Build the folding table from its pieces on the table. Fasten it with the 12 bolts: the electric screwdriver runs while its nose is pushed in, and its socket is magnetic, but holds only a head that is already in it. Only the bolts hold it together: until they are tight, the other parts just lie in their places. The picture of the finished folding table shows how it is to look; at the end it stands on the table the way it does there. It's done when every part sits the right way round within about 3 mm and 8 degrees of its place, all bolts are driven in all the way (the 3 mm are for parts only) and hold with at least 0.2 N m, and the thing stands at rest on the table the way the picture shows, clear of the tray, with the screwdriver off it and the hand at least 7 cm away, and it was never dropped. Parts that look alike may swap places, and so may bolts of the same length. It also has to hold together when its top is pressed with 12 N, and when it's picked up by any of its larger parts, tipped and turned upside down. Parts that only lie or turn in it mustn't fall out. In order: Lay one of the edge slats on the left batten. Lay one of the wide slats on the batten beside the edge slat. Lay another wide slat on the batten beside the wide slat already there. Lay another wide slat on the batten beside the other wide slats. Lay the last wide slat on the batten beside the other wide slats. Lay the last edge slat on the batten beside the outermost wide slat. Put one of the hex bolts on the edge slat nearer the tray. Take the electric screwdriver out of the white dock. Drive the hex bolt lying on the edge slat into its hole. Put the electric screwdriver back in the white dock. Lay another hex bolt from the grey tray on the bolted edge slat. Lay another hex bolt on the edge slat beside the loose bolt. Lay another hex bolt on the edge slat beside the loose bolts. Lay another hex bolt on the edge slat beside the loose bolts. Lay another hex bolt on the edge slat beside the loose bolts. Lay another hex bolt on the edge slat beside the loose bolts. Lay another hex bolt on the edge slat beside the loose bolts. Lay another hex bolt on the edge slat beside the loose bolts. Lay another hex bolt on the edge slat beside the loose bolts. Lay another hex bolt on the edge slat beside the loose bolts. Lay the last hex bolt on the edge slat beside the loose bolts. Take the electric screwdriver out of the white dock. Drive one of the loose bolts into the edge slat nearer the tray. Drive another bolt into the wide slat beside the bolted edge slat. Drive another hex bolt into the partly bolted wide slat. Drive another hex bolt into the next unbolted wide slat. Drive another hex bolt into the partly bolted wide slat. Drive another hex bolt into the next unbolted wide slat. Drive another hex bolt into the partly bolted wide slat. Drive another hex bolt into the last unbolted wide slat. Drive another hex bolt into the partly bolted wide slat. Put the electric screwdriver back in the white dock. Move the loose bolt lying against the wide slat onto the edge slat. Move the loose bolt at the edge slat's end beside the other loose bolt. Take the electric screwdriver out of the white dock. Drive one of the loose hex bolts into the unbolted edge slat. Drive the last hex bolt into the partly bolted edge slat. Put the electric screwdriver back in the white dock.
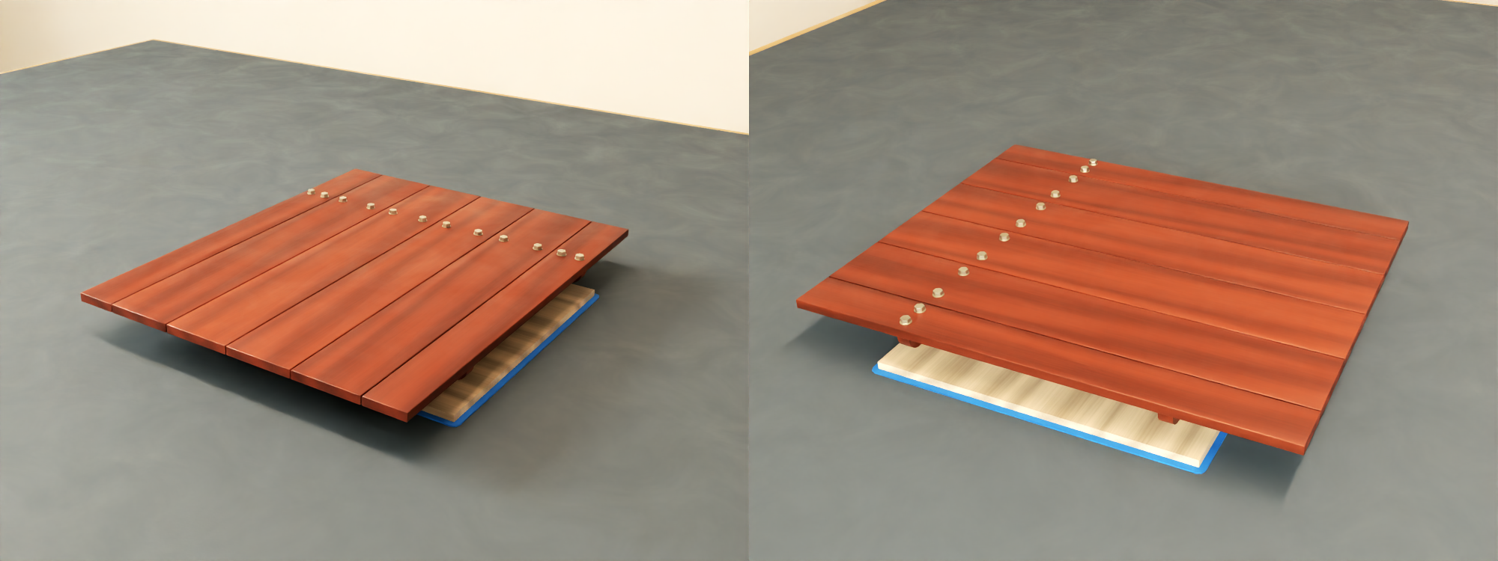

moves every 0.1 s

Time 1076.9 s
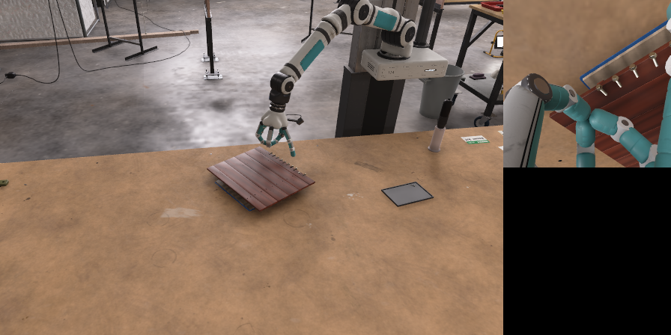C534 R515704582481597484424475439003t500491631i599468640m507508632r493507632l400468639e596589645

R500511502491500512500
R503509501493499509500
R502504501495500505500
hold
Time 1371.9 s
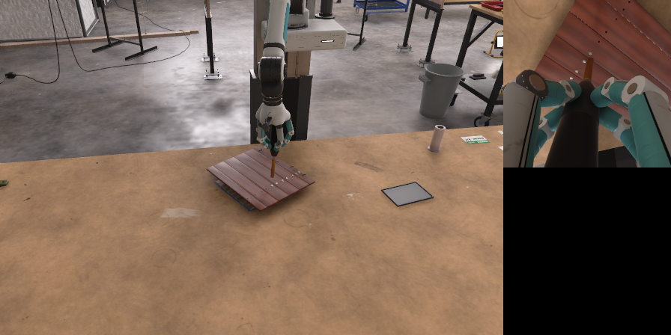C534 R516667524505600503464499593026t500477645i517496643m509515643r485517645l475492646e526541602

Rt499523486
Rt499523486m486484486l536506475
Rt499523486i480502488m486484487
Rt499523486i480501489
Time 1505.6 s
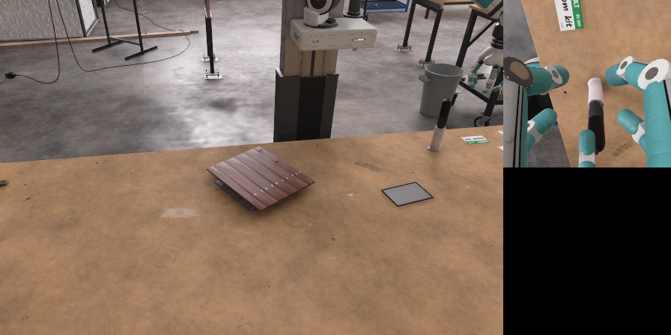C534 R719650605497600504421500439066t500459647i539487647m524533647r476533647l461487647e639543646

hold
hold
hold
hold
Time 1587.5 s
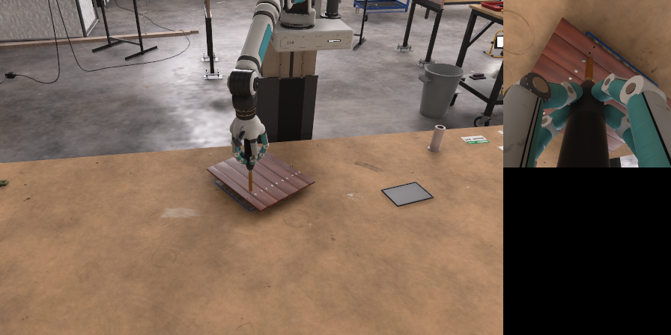C534 R497670509507600505464498593027t500479646i520493646m512517646r488518646l479494646e520566596

Rm480474477r519469473
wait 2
Rt499521487
Rt499521487
Rt499521487
Rt499521487
R501499501t499521487
R501501499t499521487
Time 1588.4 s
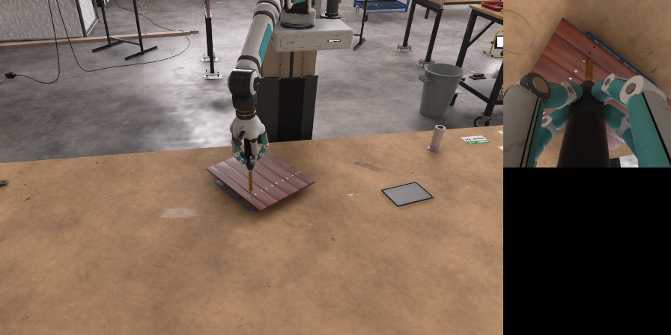C534 R497670509507600505463498593027t500479646i520493647m512517646r488518646l479494646e520566596

R501503497t499521487
R500502498t499521487
R500501500t499521487
R500501501t499521487l532513474
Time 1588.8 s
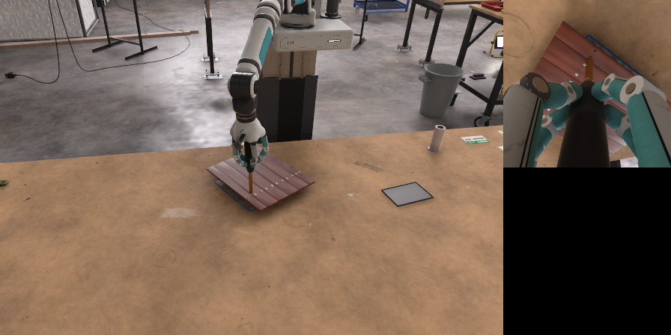C534 R497672508507600505463498593027t500479646i520493647m512517646r488518646l479494646e520569595

R500502501t499521487
R500502501t499521487l532513475
R500501501t499521487
Rt499521487
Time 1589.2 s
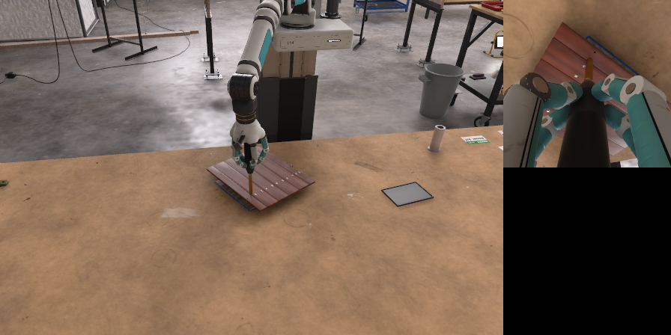C534 R497673508507600505463498593027t500479646i520493647m513517646r488518646l480494646e520570595

Rt499521487
Rt499521487
Rt499521487
Rt499521487i470511479
Rt499521487m479474477
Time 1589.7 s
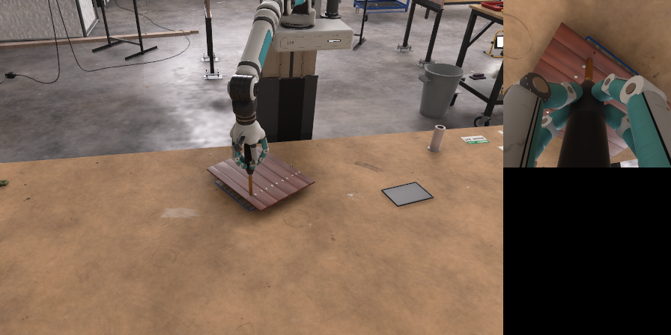C534 R497674508507600505463498593027t500479646i520493647m513517646r488518646l480494646e520570595

Rt499521487
Rt499521487
R501498502t499521487
Rt499521487
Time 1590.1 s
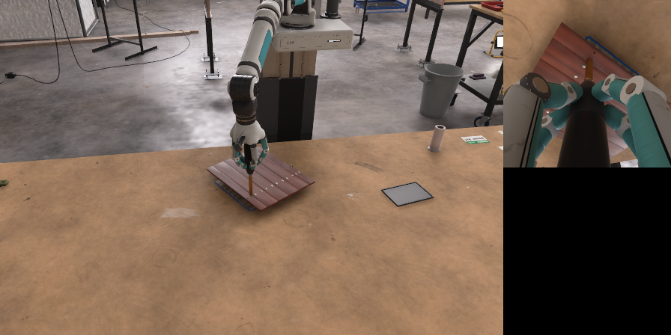C534 R497674508506600505463498593027t500479646i520494647m512518646r487518646l480494646e520570595

R501498502t499521487
R501499502t499521487
R501501502t499521487
R501504502t499521487
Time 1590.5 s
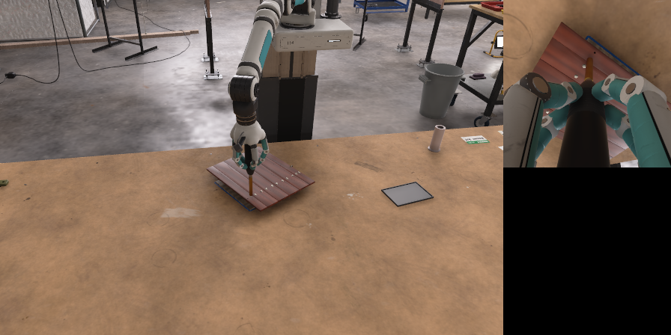C534 R497675509506600505463498593027t500479646i520494647m512518646r487518646l480494646e520570595

R501505502t499521487
R501505502t499521487
R500505502t499521487
Rt499521487
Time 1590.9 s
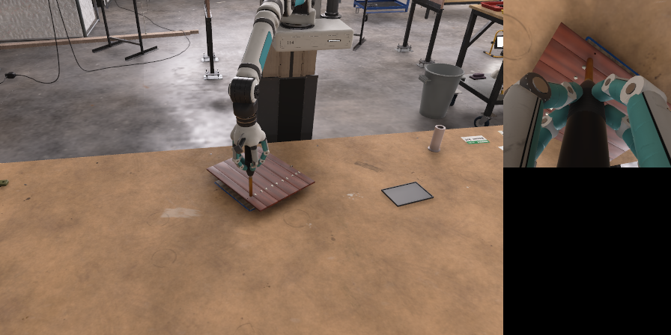C534 R497676508506600504463498593027t500479646i520494646m512518646r487518646l480494646e520571595

R500504502t499521487
R500504502t499521487
R499505502t499521487i470510479
R499505502t499521487
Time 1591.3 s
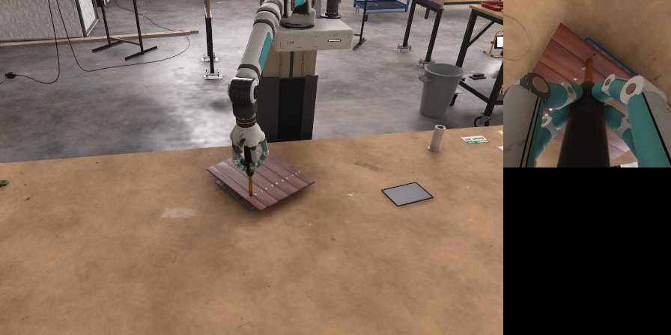C534 R497676508506600504463498593027t500479646i520494646m512518646r487518646l480493646e520572595

R500506502t499521487
R500506502t499521487m480474477
Rt499521487
R500507503t499521487
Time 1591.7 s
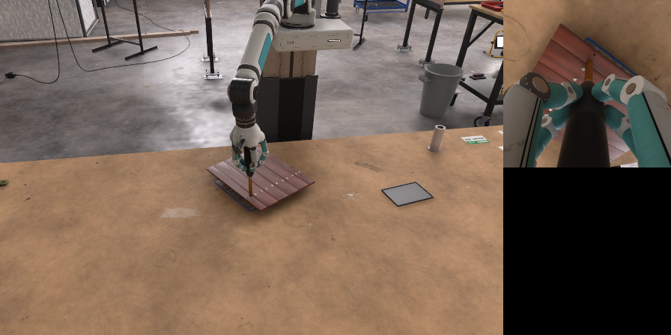C534 R497676508507600504463498593027t500479646i520494646m512518646r487518646l480494646e520573595

R500507502t499521488m481474478
R499507502t499521487
R499508502t499521487
Rt499521487
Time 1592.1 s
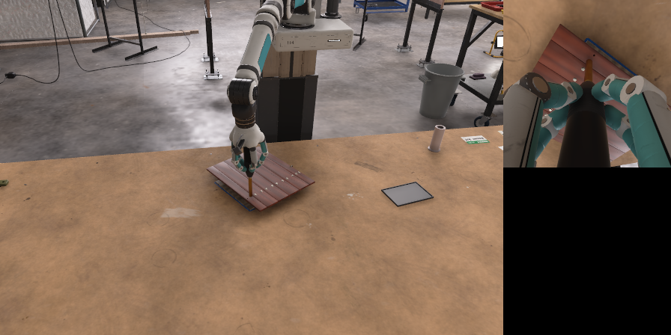C534 R496676508507600505463498593027t500479646i520494646m512518646r487518646l479494646e520573595

R500509502t499521488
Rt499521488i470509480
R500510503t500523486i468510476m481473477r520472476l532510477
hold
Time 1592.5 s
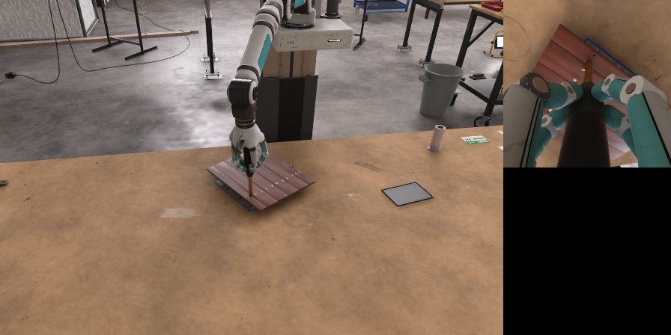C534 R496676508507600505463498593026t500479646i520494646m512517646r488518646l480493646e520574595

R500511503
hold
R501512503
R501512504
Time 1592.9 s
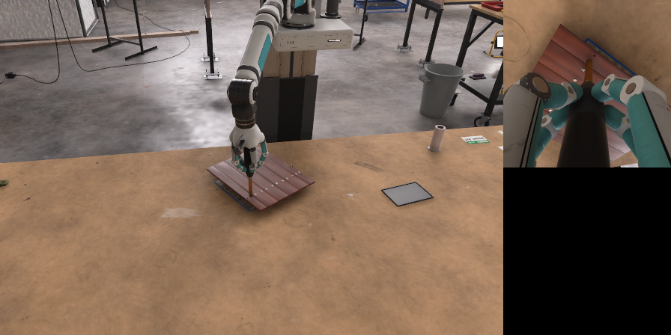C534 R497677508507600504463498593026t500479646i520494646m512517646r488518646l480493646e520574594

R502513504
hold
R501514504
hold
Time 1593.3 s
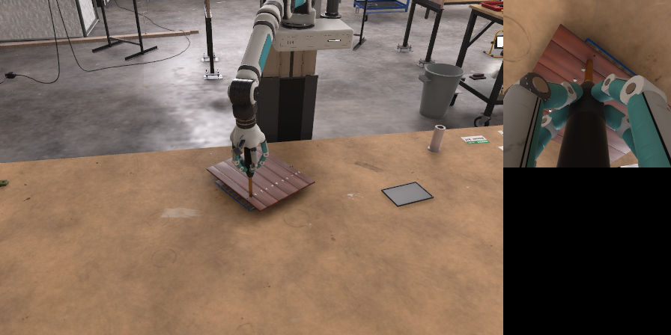C534 R497677508506600504463498593026t500479646i520494646m512517646r488518646l480493646e520573595

hold
hold
hold
hold
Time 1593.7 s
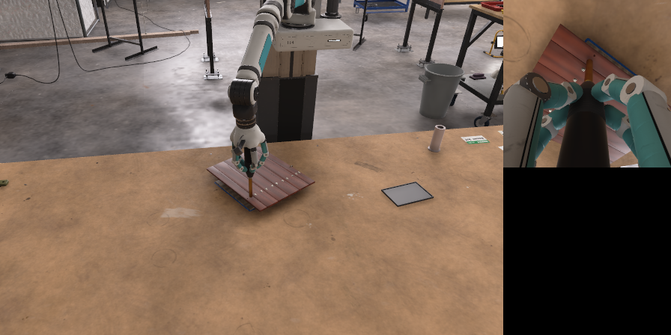C534 R497677508506600504463498593026t500479646i520494646m512517646r488518646l480493646e520573595

hold
hold
hold
hold
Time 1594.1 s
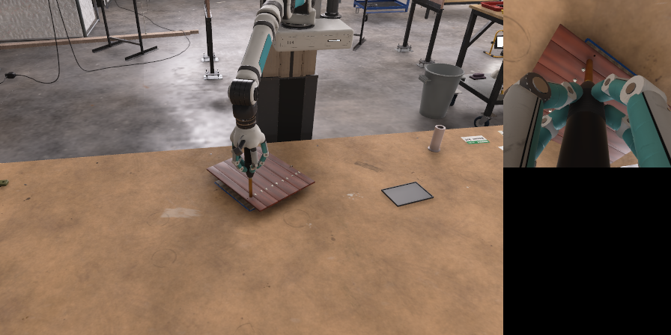C534 R497677508506600504463498593026t500479646i520494646m512517646r488518646l480493646e520573595

hold
hold
hold
hold
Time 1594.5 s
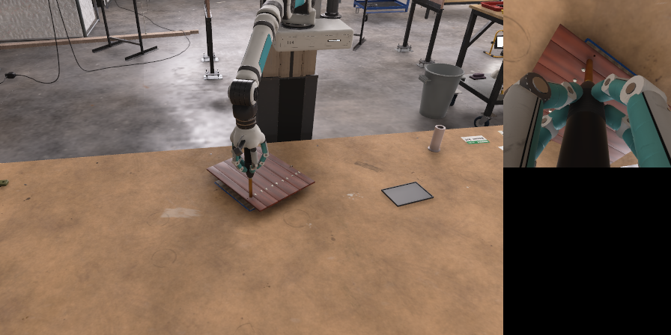C534 R497677508506600504463498593026t500479646i520494646m512517646r488518646l480493646e520573595

hold
hold
hold
Ri468514476r516470477l532506478
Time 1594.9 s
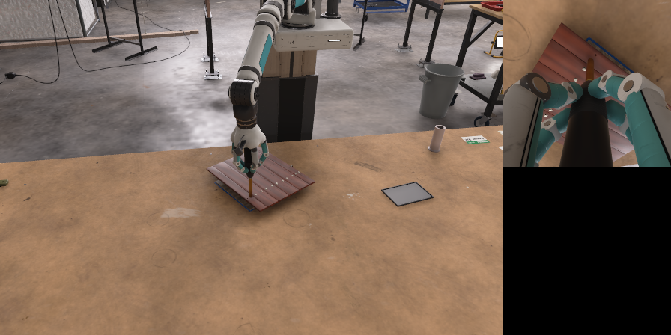C534 R497677508506600504462498593027t500479645i517487646m519513645r495521645l480501645e520574594

hold
Rl532498479
hold
hold
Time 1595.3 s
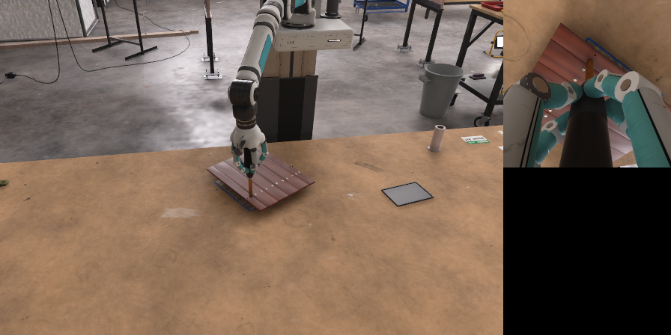C534 R497677508507600505463498593027t500479646i517486645m519512645r496521645l480502645e520574595

Rl532500478
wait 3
Rt500522487i471516478m476478479r513470479l531502479
R500513503t500511495i485509492m487489492r506485492l516501492
Rt500499500i499500500m499500500r500499500l501500500
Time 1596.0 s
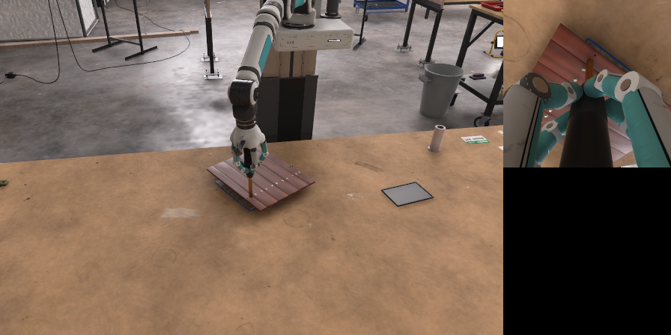C534 R497677508507600504463498593028t500479646i517486646m519512645r496522645l480502645e520574594

Ri501500500m500501500r499500500l500499500
Rl500499500
Rt500500499i501500499m500500499r500500499l500499499
Rt500499500i501500500m501501500r499500500
Rt500495500i506500500m502505500r496503500l496496500
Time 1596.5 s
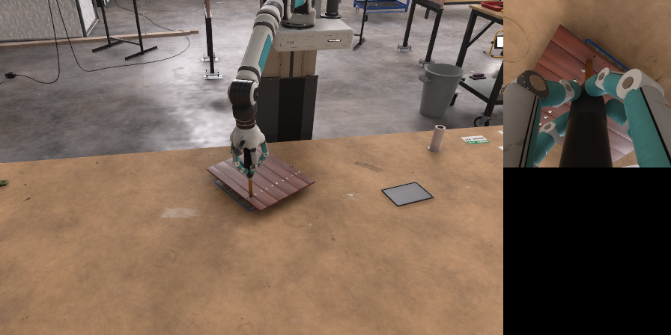C534 R497677508506600504463499593032t500477646i519485645m520514645r494524645l477502645e520574594

Rt500492501i509502501m502509501r492505501l492493501
Rt500494501i508504501m499508501r489502501l492490501
Ri505504501m497506501r492500501l497492501
R501510505r495498500
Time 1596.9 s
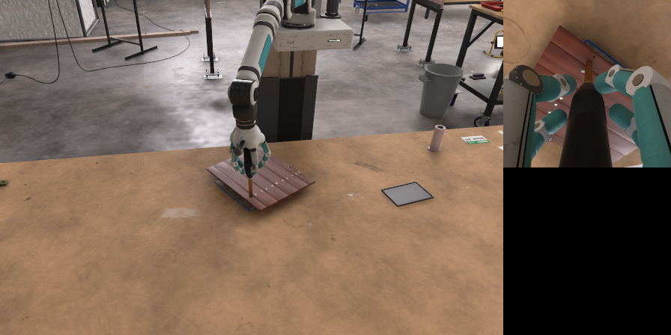C534 R497677508506600504463499593045t500470647i527489647m520523646r484526646l470493646e520573595

R501506504i501502500
R501500504i501501500r499499500
R502494504t500501500i500501500m499501500
R502493503500500500500t500505500i496502500m497498500r502497500l503501500
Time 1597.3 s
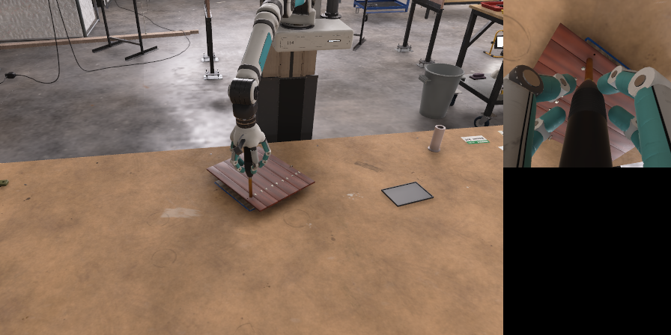C534 R497676509506600505463498593045t500470647i528490647m518524646r482525646l470491646e520571595

R501495501499500501500t500505500i495502500m497497500r502496500l504501500
R500498500t500504500r503496500l504501500
R500501501t500502499i498501499r501499499l502500499
R500503501t500506497i493502496m496494497r504494497l507502497
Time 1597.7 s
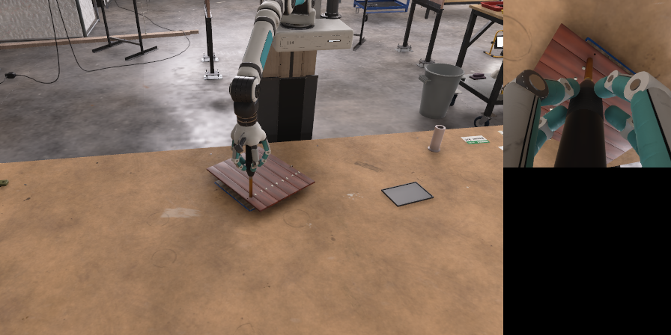C534 R497675508505600504463499593036t500475647i524492646m516522646r485521646l474492646e521570595

R500504501t500501500i500500501m499499500r501499500l502501500
R500504502t500502499i497501499m499498499r502498499l502501499
Rt500506498i492502497m496494497r505493497l508502497
Rt500509495i487504493m493490494r508489493l512504494
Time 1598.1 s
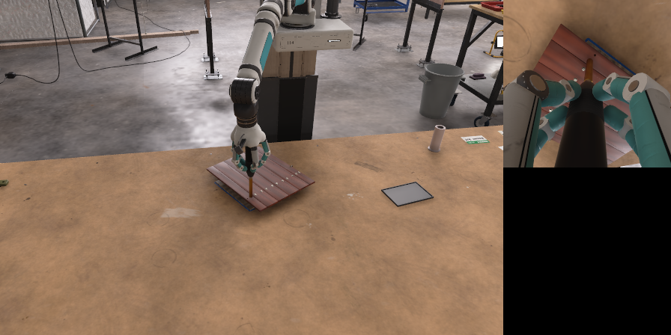C534 R497676508506600504463499593031t500477646i521493645m513519645r486520645l476493645e521571595

R500501501500500501500t500511495i485505492m491488493r509486492l515505493
Rt500518489i476508484m486481485r515478484l525507485
Rt500521487i472509480m483477481r518474480l529508480
hold
